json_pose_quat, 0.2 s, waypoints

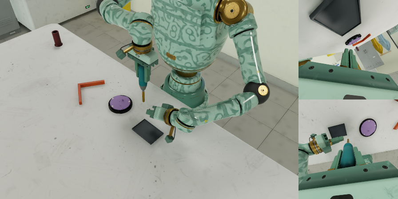R 461 112 1003, 0 1 -100, 0 -100 -1, 33. L 465 154 833, -2 -87 -49, 68 -37 63, 2. Camera 989 649 1630, -51 -49 -71, -69 72 0
{"right": {"position": [0.461, 0.112, 1.003], "rotation": [0.003, -1.000, -0.002, 0.001], "gripper": 0.033}, "left": {"position": [0.465, 0.154, 0.833], "rotation": [0.464, 0.806, 0.313, -0.194], "gripper": 0.002}}

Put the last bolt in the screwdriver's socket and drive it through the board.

{"right": {"position": [0.461, 0.112, 1.004], "gripper": 0.023}, "left": {"position": [0.462, 0.146, 0.839], "rotation": [0.458, 0.616, 0.511, -0.388], "gripper": 0.003}}
